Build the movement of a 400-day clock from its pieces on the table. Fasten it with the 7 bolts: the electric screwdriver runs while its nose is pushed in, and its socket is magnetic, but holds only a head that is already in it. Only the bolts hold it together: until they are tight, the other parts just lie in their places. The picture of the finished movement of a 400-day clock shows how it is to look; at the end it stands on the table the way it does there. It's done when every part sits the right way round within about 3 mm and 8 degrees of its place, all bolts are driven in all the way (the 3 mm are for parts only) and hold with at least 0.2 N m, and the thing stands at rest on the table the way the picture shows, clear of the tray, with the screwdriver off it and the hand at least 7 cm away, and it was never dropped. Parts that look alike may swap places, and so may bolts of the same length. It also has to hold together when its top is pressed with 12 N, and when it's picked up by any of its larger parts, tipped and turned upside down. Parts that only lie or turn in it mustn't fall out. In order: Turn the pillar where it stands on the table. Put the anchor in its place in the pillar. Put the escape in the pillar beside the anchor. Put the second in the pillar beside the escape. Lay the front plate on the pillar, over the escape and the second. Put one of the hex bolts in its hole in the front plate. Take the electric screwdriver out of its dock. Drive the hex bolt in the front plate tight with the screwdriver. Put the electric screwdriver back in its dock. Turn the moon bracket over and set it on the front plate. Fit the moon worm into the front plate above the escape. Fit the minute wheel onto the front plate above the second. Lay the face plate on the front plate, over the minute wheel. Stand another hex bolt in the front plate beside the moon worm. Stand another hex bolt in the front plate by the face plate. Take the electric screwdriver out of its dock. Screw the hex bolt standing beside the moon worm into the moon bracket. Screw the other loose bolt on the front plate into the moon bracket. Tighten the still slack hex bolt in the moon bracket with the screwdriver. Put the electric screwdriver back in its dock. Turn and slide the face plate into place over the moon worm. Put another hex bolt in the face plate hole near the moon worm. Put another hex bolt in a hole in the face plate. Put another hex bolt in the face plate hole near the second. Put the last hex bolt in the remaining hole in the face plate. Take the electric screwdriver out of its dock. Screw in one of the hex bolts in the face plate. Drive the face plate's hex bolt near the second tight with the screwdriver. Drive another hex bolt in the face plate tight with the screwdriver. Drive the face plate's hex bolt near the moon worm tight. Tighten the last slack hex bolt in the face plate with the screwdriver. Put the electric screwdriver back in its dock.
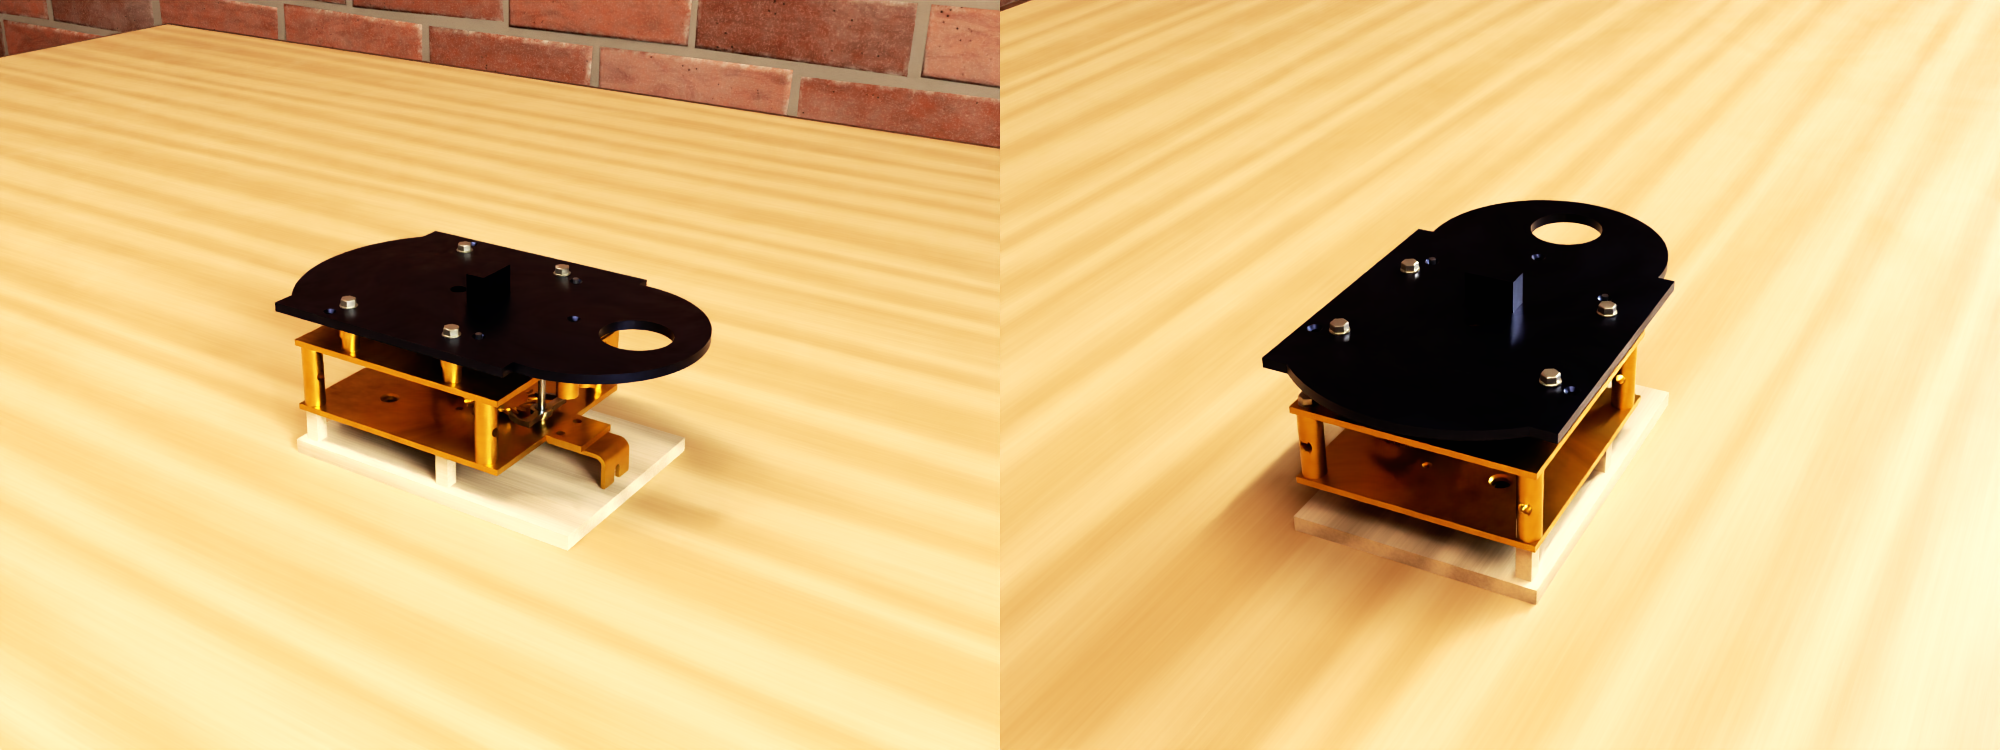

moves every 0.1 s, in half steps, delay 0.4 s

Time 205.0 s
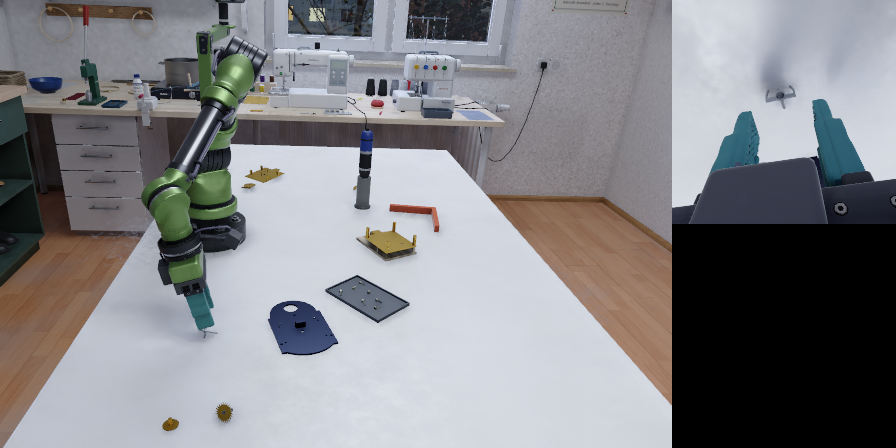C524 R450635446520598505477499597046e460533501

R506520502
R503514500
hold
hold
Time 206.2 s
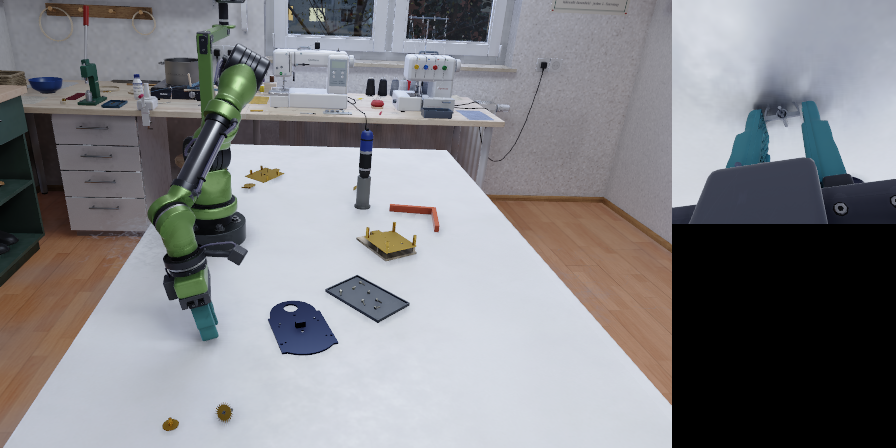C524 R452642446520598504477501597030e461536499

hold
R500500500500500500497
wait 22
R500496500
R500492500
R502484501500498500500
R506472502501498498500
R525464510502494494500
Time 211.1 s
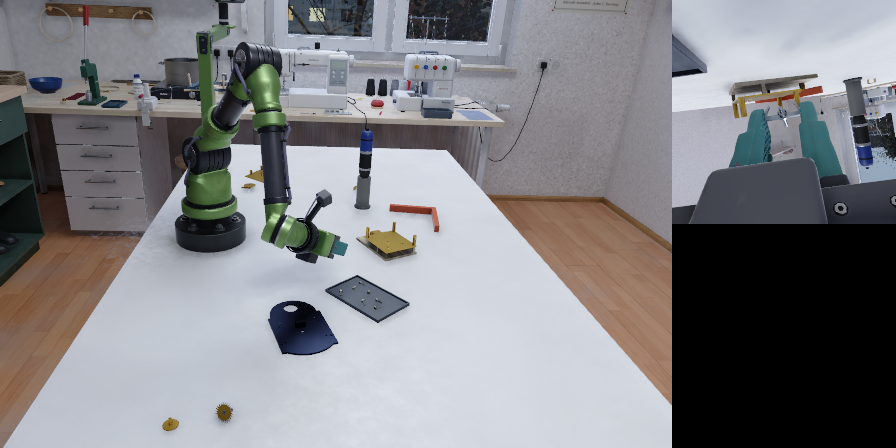C524 R508631515547546576415499553026e468536503

R500504507
hold
R500502500
hold
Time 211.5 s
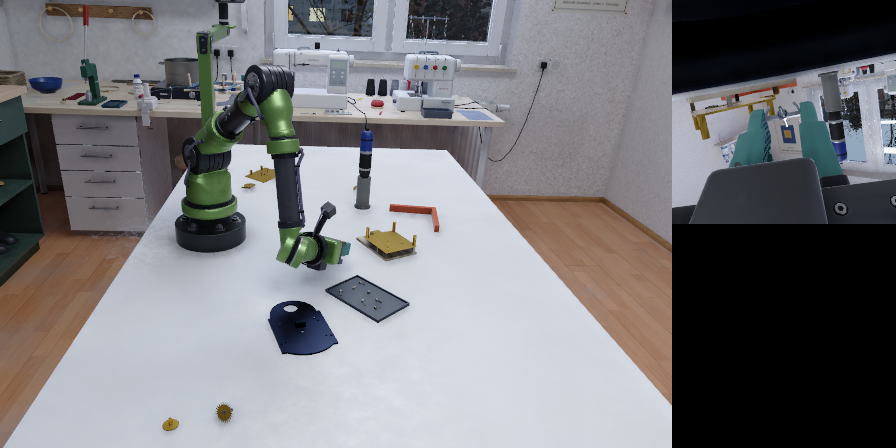C524 R510636524542536583411500545026e472543499

R500500500
hold
hold
hold
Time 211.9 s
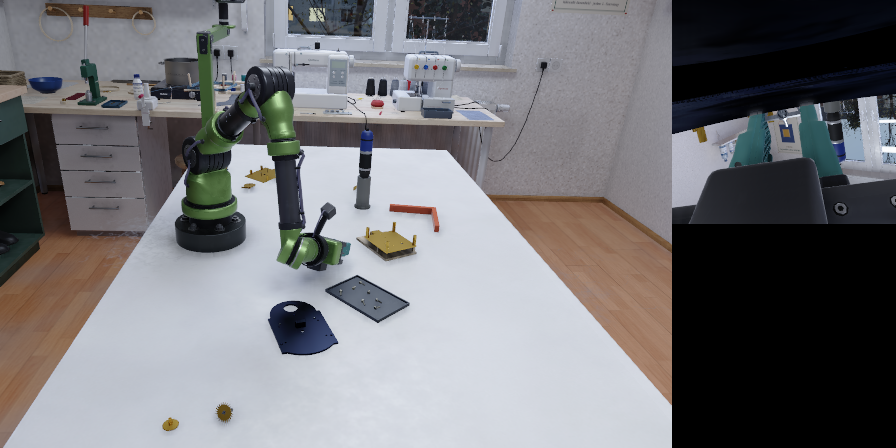C524 R510636525542536583411500545026e472543499

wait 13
R500502500
R500508500504498501500
R498512499506498502500
R498514499506498502500
R500512497504498501500
hold
hold
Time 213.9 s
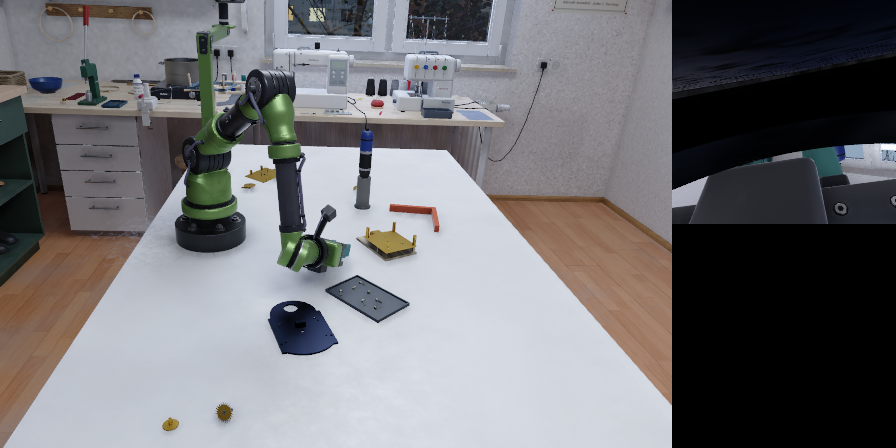C524 R509638524541535585410498544026e473545498

hold
hold
hold
hold
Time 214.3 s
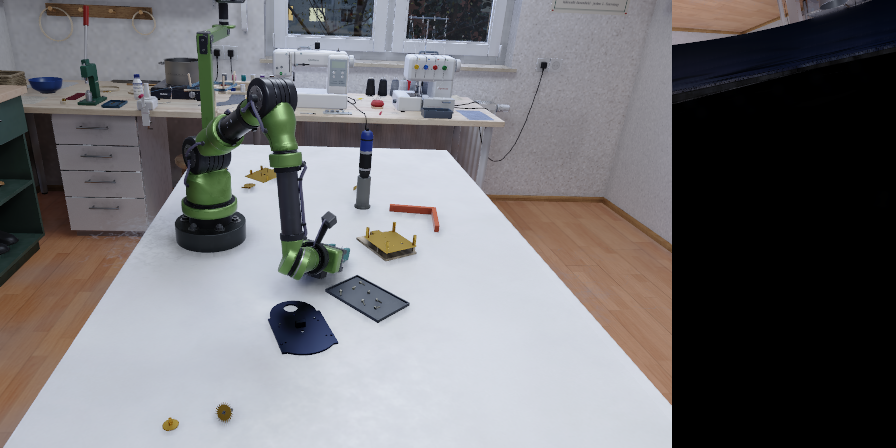C524 R509639524540533586410497543026e474548496

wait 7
R500500500500500500505
hold
hold
hold
R500500500500500500505
R500500500500500500497
R500500500500500500505
hold
hold
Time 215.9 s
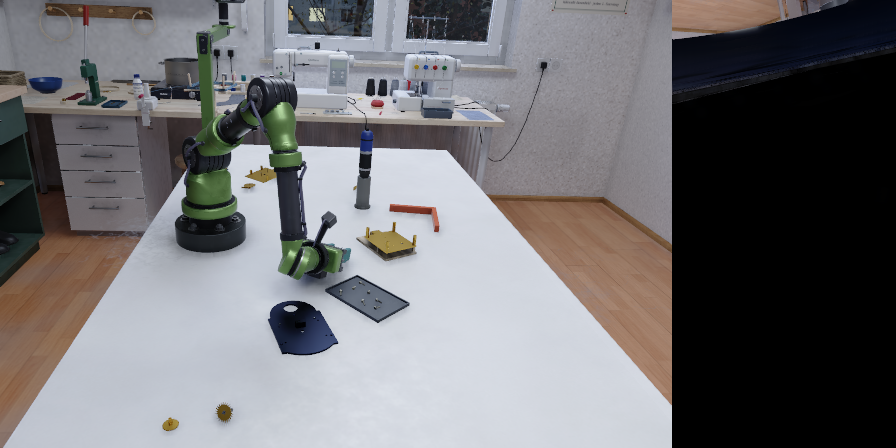C524 R509639524540533586410497543031e474547497

hold
hold
hold
hold
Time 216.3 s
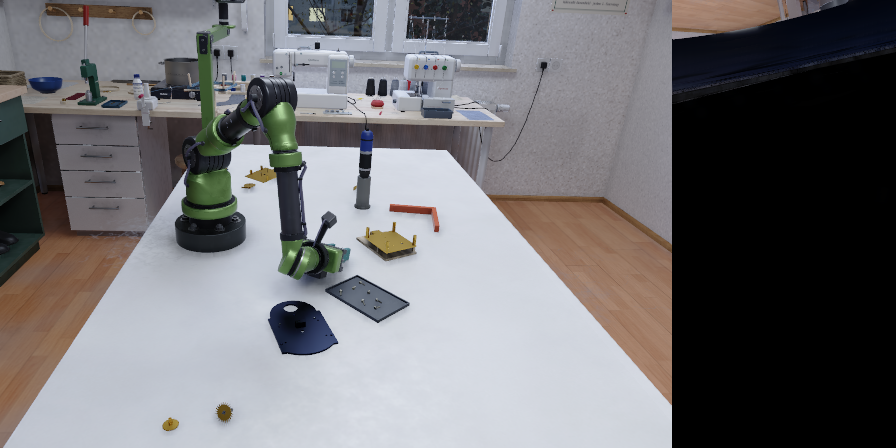C524 R509639524540533586410497543036e474547497

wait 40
R498500499
R498498496
R496494492500500500504
R493488485
R492472487500494500500
R494450491499484502500
R494434501496470502497
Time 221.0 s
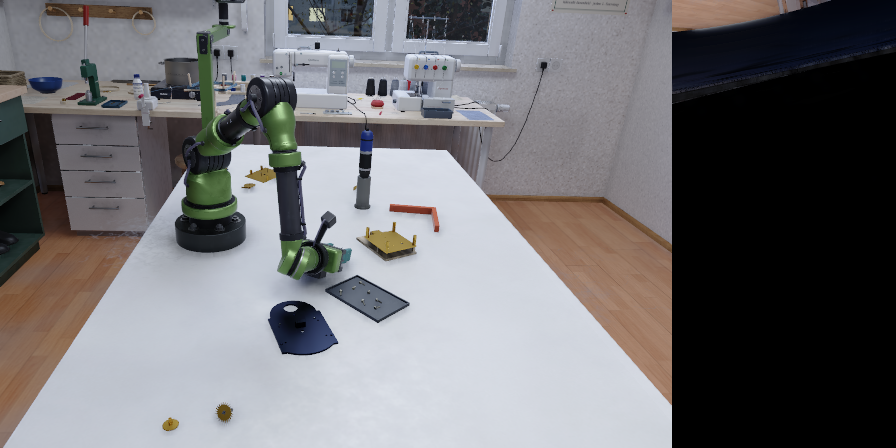C524 R509639523540533586410497543036e473547496

R493426513492456501500
R493432517492444501495
R491446516490438500505
R491464513491436499490
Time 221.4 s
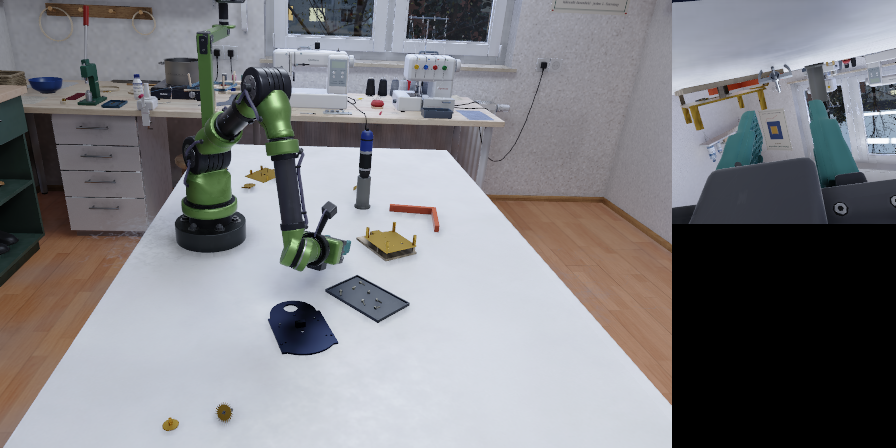C524 R508631521532534588407497536040e471543498

R493476513491438499500
R493486510492438497497
R494494508491438496500
R494500508492436494500
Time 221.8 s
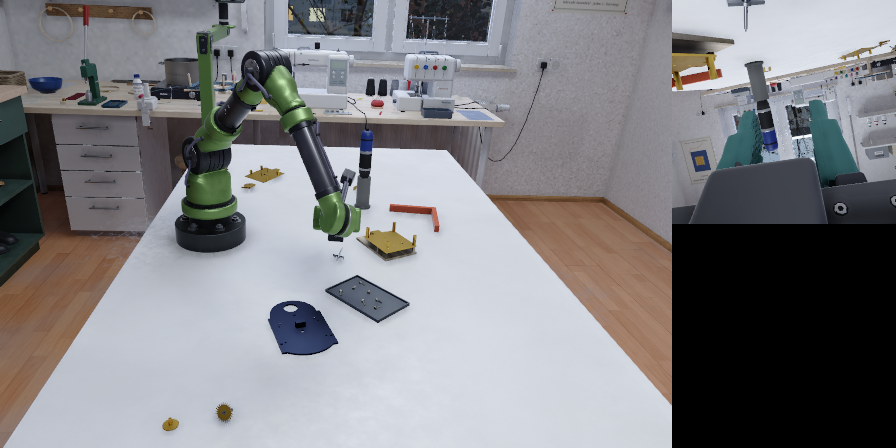C524 R506617524488542590401498488035e471537506

R495500506492438494500
R498502503493438493497
R500502503493438493500
R500502503494438491495
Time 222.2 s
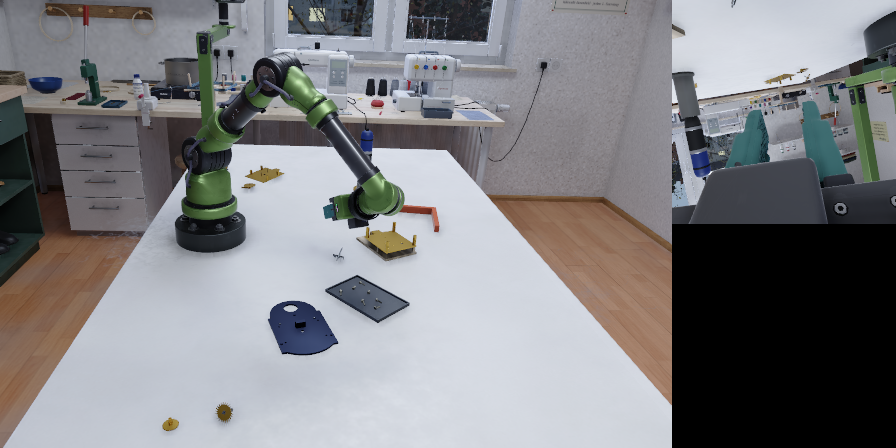C524 R504615526451549572417498444032e477539509

R502502501494438491505
R503502500497436490500
R504502501497438490500
R506502502500438490497
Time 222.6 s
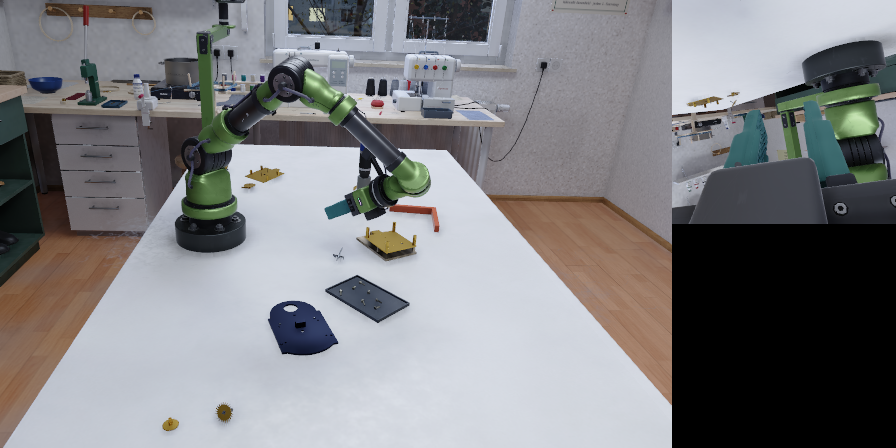C524 R504615527427555540451499413027e482541515

R508502503500438490500
R510504503501438488500
R510510503503438490500
R512514504504438491500
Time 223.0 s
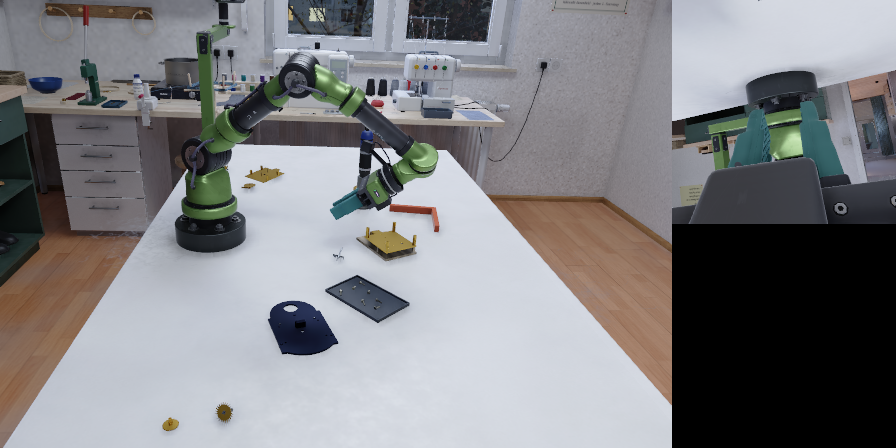C524 R505616527421561502496499400024e485540523

R514520505504438491500e491486519
R515532506506438492503
R515546506506438492500
R515558506507442493500
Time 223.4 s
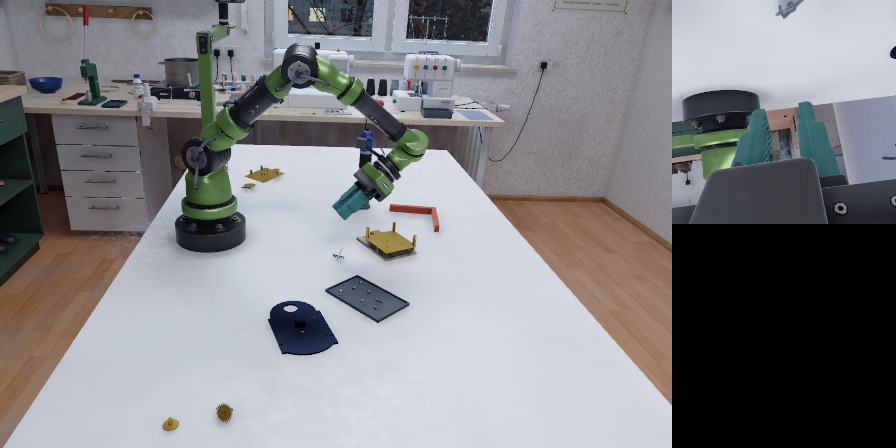C524 R508618528433567468542500409024e484536531

R513564507507450493497
R508558506506462495500e514514495
R506540505504476498500
R505522504503488500500
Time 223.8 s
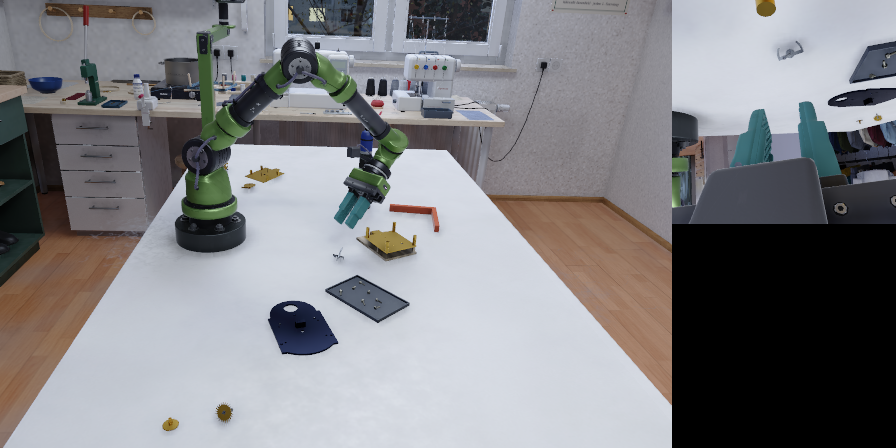C524 R511627529458573446578500438027e484535533

R502508501
hold
hold
hold
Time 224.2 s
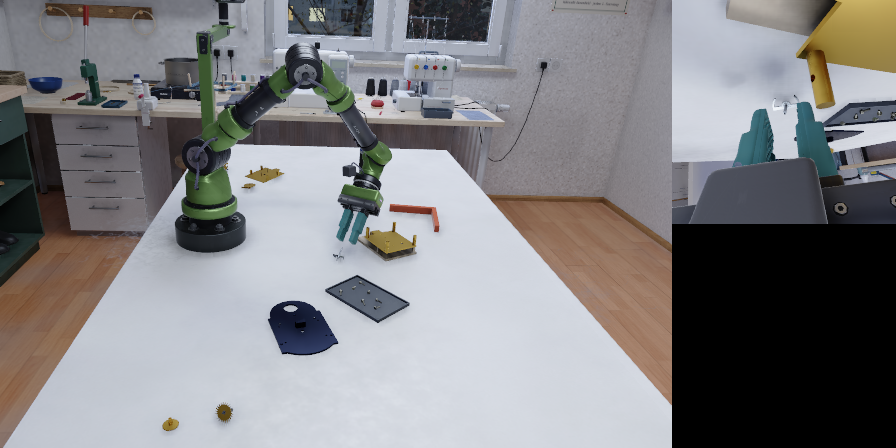C524 R513636530471575441589500455022e486538533

hold
hold
hold
hold
R500500500500498500500
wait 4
